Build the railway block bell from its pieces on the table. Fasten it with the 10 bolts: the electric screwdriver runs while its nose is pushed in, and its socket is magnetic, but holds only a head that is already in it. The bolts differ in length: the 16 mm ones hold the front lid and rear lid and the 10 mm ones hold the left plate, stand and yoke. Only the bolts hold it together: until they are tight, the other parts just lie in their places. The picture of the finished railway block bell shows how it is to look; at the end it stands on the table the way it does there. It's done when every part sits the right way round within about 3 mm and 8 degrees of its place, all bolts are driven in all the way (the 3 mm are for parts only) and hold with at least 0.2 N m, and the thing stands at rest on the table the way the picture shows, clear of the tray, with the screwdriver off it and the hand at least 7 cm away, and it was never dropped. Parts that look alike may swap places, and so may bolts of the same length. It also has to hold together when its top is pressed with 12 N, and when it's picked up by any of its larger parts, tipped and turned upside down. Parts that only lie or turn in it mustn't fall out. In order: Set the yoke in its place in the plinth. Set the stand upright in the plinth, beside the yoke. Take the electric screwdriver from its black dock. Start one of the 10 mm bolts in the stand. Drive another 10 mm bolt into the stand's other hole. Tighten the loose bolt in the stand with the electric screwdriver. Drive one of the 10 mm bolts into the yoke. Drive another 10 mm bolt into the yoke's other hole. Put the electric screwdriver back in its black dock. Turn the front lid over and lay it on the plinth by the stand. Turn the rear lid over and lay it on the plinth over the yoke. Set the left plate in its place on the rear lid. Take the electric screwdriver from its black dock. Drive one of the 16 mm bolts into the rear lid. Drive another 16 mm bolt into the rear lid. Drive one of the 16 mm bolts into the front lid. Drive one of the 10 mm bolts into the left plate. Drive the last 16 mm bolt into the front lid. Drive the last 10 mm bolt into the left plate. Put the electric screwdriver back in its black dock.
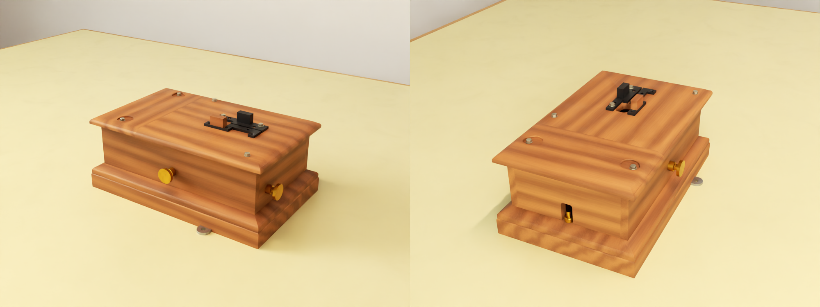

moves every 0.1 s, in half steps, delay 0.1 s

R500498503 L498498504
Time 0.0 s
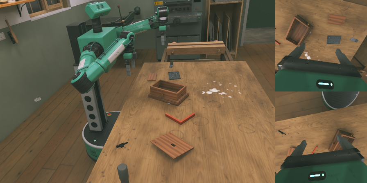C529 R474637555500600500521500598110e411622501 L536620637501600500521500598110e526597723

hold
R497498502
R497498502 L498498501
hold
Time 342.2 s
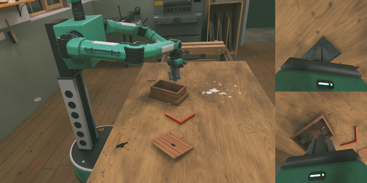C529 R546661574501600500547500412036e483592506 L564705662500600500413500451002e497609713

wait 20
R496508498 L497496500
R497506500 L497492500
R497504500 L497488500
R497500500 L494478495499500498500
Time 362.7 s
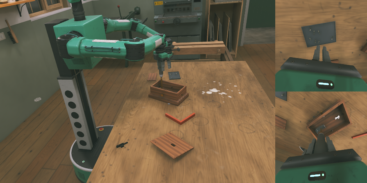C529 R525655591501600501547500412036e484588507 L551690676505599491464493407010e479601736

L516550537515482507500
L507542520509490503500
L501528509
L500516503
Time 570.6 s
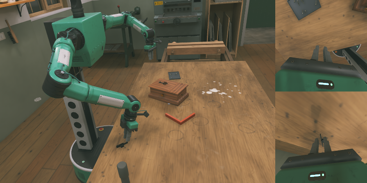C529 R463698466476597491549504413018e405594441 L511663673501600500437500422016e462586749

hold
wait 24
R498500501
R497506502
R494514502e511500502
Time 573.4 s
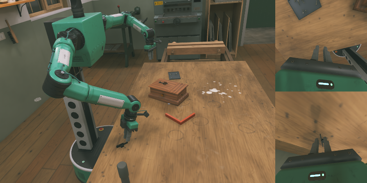C529 R463699466476597491549504413018e405594441 L511663673501600500437500422016e461586749

R491518501
R493518500
R492518499
R494514499
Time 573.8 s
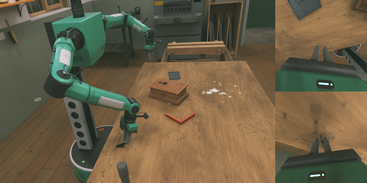C529 R462702466475597491549504413018e406595441 L511663673501600500437500422016e461586749

R496512498
R496510498
R496508501
hold
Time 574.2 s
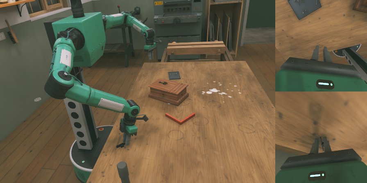C529 R461705466475597491549504413017e406596441 L511663673501600500437500422016e461586749

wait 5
R496504501
R496502501
R496500501500500500482
hold
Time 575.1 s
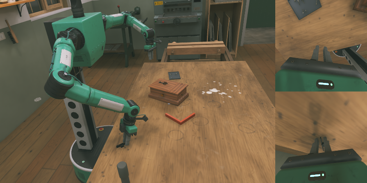C529 R461705466476597490549503413017e406596441 L511663673501600500437500422016e461586749

hold
hold
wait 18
R498498501 L497498495499502498500
R498492501 L496496483499504496500
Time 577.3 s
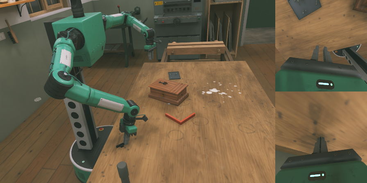C529 R461705466476597490549503413003e406596441 L511663673501600500437500422016e461586749

R500484503500502500500 L493494466499510491500
R502474506500504500500 L490492444500518486500
R508466514500512500500 L485490423500526478500e543508475
R516458526500524500500 L484486404499530474500
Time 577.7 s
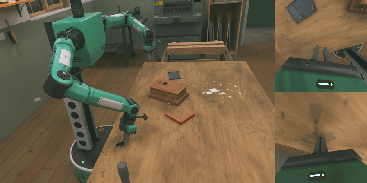C529 R461702467476597491548504412003e405595441 L510662667507600499432504427016e464587748

R528456544503538500500 L486482393499534471504
R542454561503552500500 L490480388501534470500
R550454572501562502500e550500512 L493480388503534469500
R553454580501568504500 L494480390507534468500
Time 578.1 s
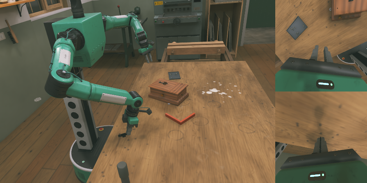C529 R467694475474597498524505403003e408594441 L507659645526597496419519444020e478591738

R553454583500570507500 L492480391509534467500
R554456582501570509500 L489482390509532467500e585526387
R556454580501568512500 L485478388510532469503
R555456579500568514500 L488476389512530468500
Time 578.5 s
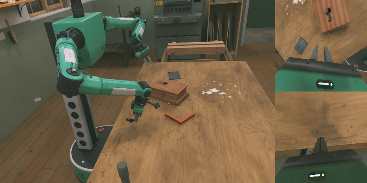C529 R479685491472595512474504403003e419595444 L506655622546589492415541466020e496596718

R556454583499568516500 L490476388513530466497e566508354
R554454582500566517500 L487476387516528467500e561482343
R555452579499566520500 L483474388518526466500e556444325
R557454578500568522500 L481474386518526466500e543410309
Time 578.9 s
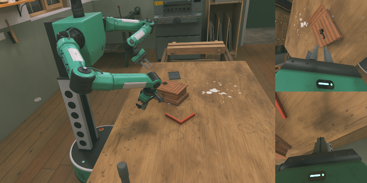C529 R491675508470592525432499426003e430596449 L504651598563577488422562489020e510597687

R554456577499566523500e558500530 L482476391519524467500e521392307
R552454578499564527500 L485472391522524468500e494382306
R552452578499562530500e557494536 L488472396522522468504e468382315
R553452575499560530500 L493478403522518468500e452406336
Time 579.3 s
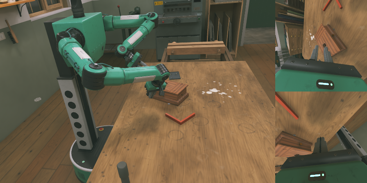C529 R503666523470587539408484466003e442594455 L501646575578561486440579512020e514576647

R549456571499556530500 L501488414519514472500
R546454563499550527500 L513492428515512480500
R536468555499540523500 L522502451511508488500
R523478540499526516500 L531510474505504494500
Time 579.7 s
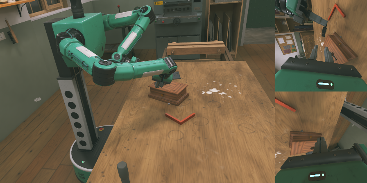C529 R513657537470580551407463504003e452595462 L501643556587546484459587529024e506564620

R513488522500516510500 L530512487500502497500
R504494509 L523512494499502498503
L512508496
R497498502 L503502500498500501496
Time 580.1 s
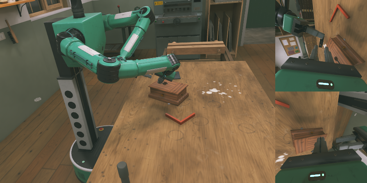C529 R517654543470578555412455516003e455594465 L507646551588544483463587532026e505565618

L500498503
hold
hold
hold
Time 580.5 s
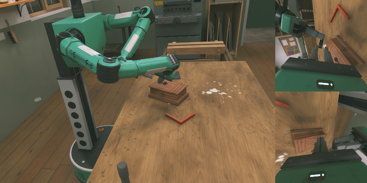C529 R517654543471578555412455516003e455594465 L508646551588544483462587531022e505565618

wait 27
L500502503
L504506502
L511508502
L518510502503500500500
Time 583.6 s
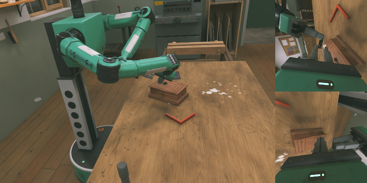C529 R517654543471578555412455516003e455594465 L509647551588544483462587531022e505566618

L520512501
L520510501
L520508498e501502502
L520510498
